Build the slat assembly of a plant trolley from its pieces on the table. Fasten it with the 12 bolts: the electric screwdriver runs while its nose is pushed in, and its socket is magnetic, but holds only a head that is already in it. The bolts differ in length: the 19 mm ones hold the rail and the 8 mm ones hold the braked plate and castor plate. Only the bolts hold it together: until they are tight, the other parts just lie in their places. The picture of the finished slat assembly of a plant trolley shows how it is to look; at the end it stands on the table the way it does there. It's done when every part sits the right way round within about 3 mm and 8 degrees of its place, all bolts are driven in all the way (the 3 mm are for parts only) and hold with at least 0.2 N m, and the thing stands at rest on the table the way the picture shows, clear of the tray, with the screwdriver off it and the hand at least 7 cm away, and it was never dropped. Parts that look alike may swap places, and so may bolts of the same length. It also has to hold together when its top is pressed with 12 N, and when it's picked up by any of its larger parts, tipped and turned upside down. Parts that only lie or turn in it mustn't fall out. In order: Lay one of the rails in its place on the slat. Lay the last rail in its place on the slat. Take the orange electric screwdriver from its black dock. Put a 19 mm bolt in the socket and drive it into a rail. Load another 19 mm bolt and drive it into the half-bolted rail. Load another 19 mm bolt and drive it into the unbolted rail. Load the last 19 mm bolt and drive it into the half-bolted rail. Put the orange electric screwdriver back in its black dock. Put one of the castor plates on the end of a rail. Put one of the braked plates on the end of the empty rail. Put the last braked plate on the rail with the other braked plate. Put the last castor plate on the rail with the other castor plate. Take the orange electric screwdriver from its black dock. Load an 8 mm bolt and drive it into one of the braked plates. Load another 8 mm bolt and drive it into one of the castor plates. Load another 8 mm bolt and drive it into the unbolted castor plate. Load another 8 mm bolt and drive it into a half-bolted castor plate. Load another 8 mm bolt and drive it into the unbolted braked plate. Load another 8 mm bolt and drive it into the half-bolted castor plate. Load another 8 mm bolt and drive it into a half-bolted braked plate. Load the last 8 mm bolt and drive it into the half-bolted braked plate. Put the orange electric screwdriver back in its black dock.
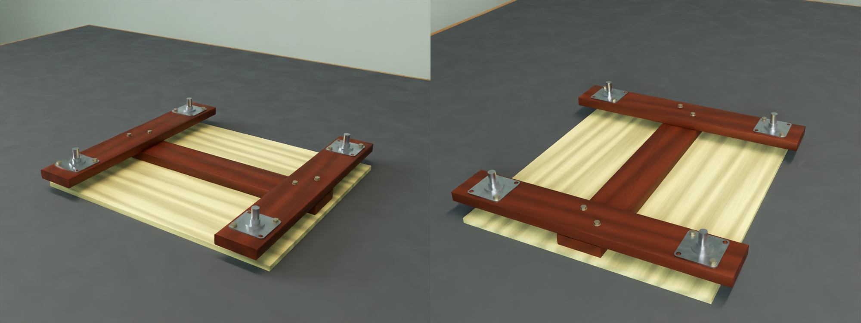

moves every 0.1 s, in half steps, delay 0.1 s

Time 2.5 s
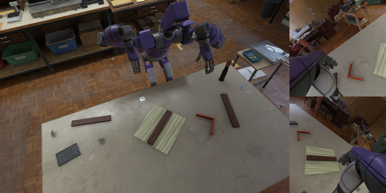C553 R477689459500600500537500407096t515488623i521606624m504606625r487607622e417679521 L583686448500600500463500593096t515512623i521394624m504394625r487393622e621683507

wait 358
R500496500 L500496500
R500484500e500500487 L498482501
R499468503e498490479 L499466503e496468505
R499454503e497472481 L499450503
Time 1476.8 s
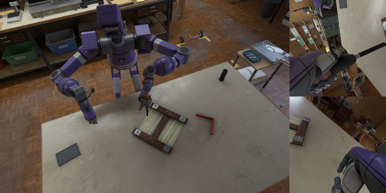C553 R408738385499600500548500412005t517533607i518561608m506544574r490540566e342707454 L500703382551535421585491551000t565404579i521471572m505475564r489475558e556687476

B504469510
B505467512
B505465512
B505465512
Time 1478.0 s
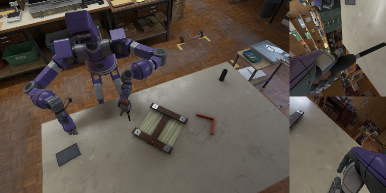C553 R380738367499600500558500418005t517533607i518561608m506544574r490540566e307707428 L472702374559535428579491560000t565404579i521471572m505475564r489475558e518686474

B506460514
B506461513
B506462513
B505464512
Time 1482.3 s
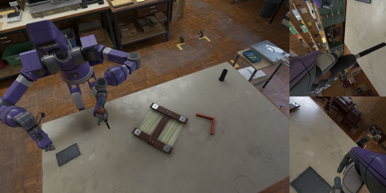C553 R352738343499600500567500426005t517533607i518561608m506544574r490540566e271707395 L443702362568535435571491570000t565404579i521471572m505475564r489475558e474686466

R493530495502486499500
R490538494501480497500
R489548492503472496500
R488554490504468495500
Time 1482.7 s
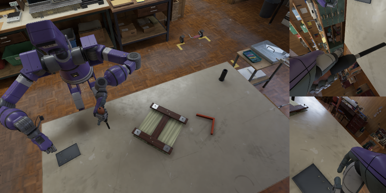C553 R351745343500600501576500435005t517533607i518561608m506544574r490540566e270708396 L443702362568535435571491570000t565404579i521471572m505475564r489475558e474686466

R490558489505466497500
R490558489505466497500
R490560489505464497500
R490556489504466498500
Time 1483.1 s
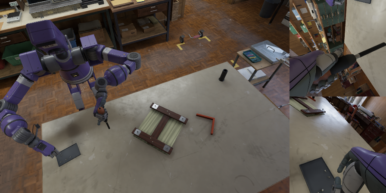C553 R349756341502600505589501453005t517533607i518561608m506544574r490540566e271712397 L443702362568535435571491570000t565404579i521471572m505475564r489475558e474686466

R491550491504470498500
R490544494504476498500
R491538496504480498500
R495530496502486499500
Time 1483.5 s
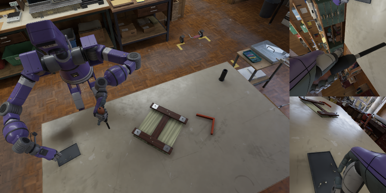C553 R347768339502600510597500476005t517533607i518561608m506544574r490540566e276717396 L443702362568535435571491570000t565404579i521471572m505475564r489475558e474686466

R496522497500490500500
R496516497
hold
hold
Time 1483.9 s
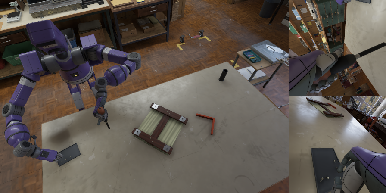C553 R346772338502599510598500482005t517533607i518561608m506544574r490540566e279719395 L443702362568535435571491570000t565404579i521471572m505475564r489475558e474686466

hold
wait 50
R501494502
R501486502
R500482500500502500500
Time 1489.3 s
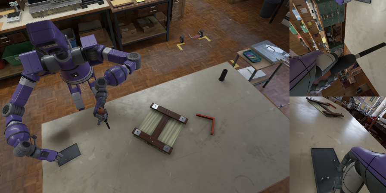C553 R346772338502599510598500482005t517533607i518561608m506544574r490540566e279719395 L443702362568535435571491570000t565404579i521471572m505475564r489475558e474686466

R502482499501508502500
R504486500500516500500
R505494502500524500500
R504500503500530500500e480494508
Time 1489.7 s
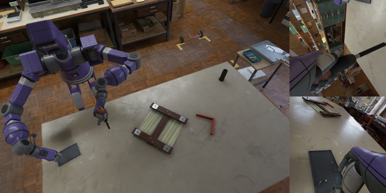C553 R346768338501599510598501478005t517533607i518561608m506544574r490540566e277717395 L443702362568535435571491570000t565404579i521471572m505475564r489475558e474686466

R505502502500534500500
R505504502500536500500
R504504500500536500500
R506502499500536500500
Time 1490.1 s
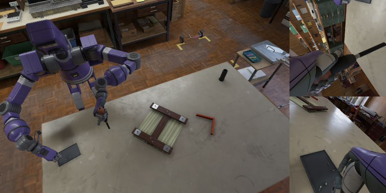C553 R348768339504600509588501453005t517533607i518561608m506544574r490540566e273717397 L443702362568535435571491570000t565404579i521471572m505475564r489475558e474686467

R507502501500536500500
R505504502500538500500
R504504503500538500500
R505502502500538500500
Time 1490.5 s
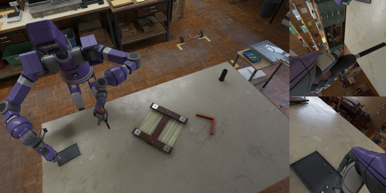C553 R349769338506600508572501431005t517533607i518561608m506544574r490540566e271717399 L443702362568535435571491570000t565404579i521471572m505475564r489475558e474686467

R508502503500536500500
R508502503500536500500
R507502501500536500500e509510500
R507502501499536498500
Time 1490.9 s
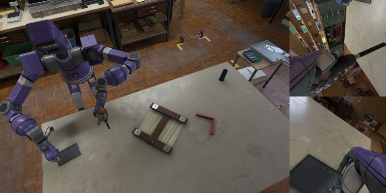C553 R350770339508600506551501414005t517533607i518561608m506544574r490540566e272720400 L443702362568535435571491570000t565404579i521471572m505475564r489475558e474686467

R507502501499536498500
R505502502500532500500
R505500502500528500500
R504500500500524500500
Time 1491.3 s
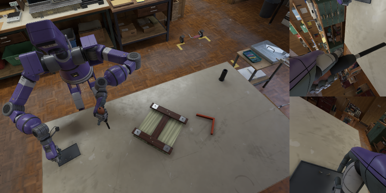C553 R352770339510599503527500404005t517533607i518561608m506544574r490540566e275723400 L443702362568535435571491570000t565404579i521471572m505475564r489475558e474686466

R504502500500518500500
R504502503501512502500
R504502503501508502500
hold
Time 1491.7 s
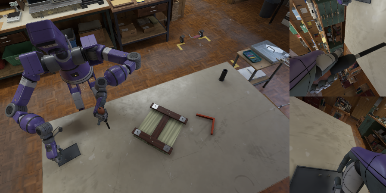C553 R353770339510599502513500401005t517533607i518561608m506544574r490540566e278725400 L443702362568535435571491570000t565404579i521471572m505475564r489475558e474686466

hold
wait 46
Rt500502498i499501504
Rt501506492i499493511
Rt502510482i499489515
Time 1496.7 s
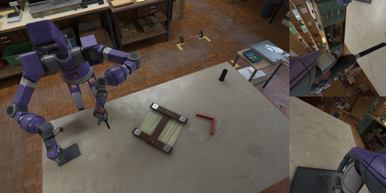C553 R353770339510600502511500401005t517533606i518562609m506544574r490540566e279725400 L443702362568535435571491570000t565404579i521471572m505475564r489475558e474686466

Rt503509482i500487511
Rt503506483
Rt502502491
Rt501501495
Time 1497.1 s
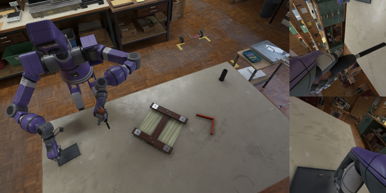C553 R353770339510600502511500401000t520544587i517551625m506544574r490540566e279725400 L443702362568535435571491570000t565404579i521471572m505475564r489475558e474686466

Rt500500497
hold
hold
hold
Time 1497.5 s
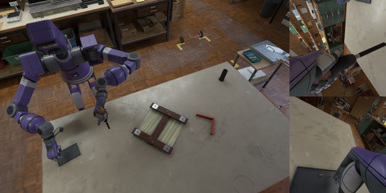C553 R353770339510600502511500401000t521544580i517548625m506544574r490540566e279725400 L443702362568535435571491570000t565404579i521471572m505475564r489475558e474686466

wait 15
R504502498
R511504492
R518506486
R524510481
R522512482
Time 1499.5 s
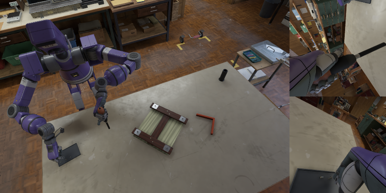C553 R355771338510600502511500401000t521544580i517548625m506544574r490540566e281726399 L443702362568535435571491570000t565404579i521471572m505475564r489475558e474686466

R515514490
R507514496
R503514501
R498512501
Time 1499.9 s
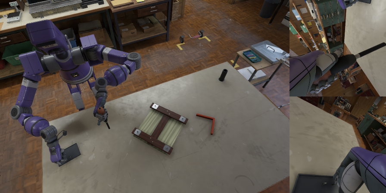C553 R359774335510600502511501401000t521544580i517548625m506544574r490540566e286728398 L443702362568535435571491570000t565404579i521471572m505475564r489475558e474686466

R496508502
R495504503
R495502503
R494502501e492494497
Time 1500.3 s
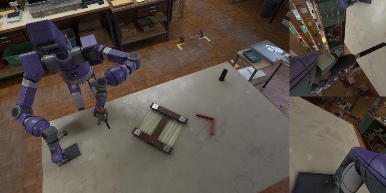C553 R358776335510600502511500401000t521544580i517548625m506544574r490540566e285728398 L443702362568535435571491570000t565404579i521471572m505475564r489475558e474686466

R493502499
R493502499
R492502502
R493500504
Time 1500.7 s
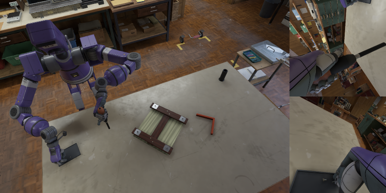C553 R357776335510600501511500401000t521544580i517548625m506544574r490540566e284727398 L443702362568535435571491570000t565404579i521471572m505475564r489475558e474687466

R493498504
R494498505
R495500507
R495500507
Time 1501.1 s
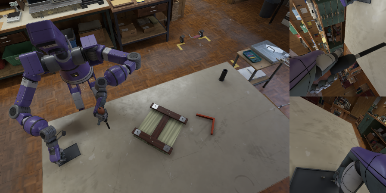C553 R355776336510600502511500401000t521544580i517548625m506544574r490540566e282727399 L443702362568535435571491570000t565404579i521471572m505475564r489475558e474687466

R495500507
R497500506
R497500506
R497496504
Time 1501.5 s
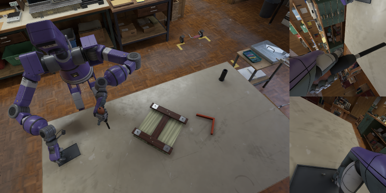C553 R354776337510600501511500401000t521544580i517548625m506544574r490540566e281727400 L443702362568535435571491570000t565404579i521471572m505475564r489475558e474687466

R497492499
R498486496
R498484496
R499488498500502500500
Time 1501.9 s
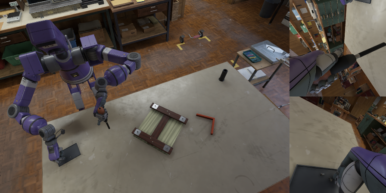C553 R354775337510600501511500401000t521544580i517548625m506544574r490540566e280727400 L443702362568535435571491570000t565404579i521471572m505475564r489475558e474687466

R498494501500504500500
R498496505500508500500
R497496508500514500500
R496494509500522500500
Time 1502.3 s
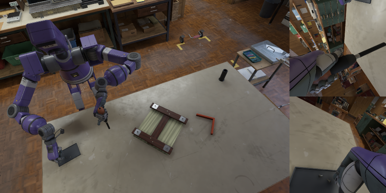C553 R353773338510600501508500400000t521544580i517548625m506544574r490540566e280726399 L443702362568535435571491570000t565404579i521471572m505475564r489475558e474687466

R494494510500526500500
R495494512498528501500
R496494509498524501500
R496494509500522500500
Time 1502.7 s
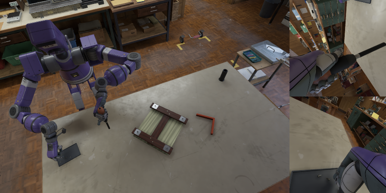C553 R352772340510599499490500400000t521544580i517548625m506544574r490540566e282728400 L443702362568535435571491570000t565404579i521471572m505475564r489475558e474687466

R496496505500518500500
R496496505500514500500
R497496504501508502500
R497496504
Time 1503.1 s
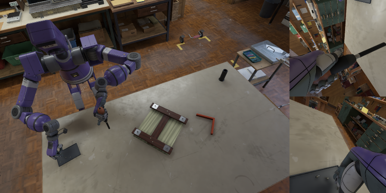C553 R351770341510599497477499403000t521544580i517548625m506544574r490540566e284730400 L443702362568535435571491570000t565404579i521471572m505475564r489475558e474687466

hold
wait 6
Rt500500502i500502501
Rt499499515i498515503
Rt497483537i497535504
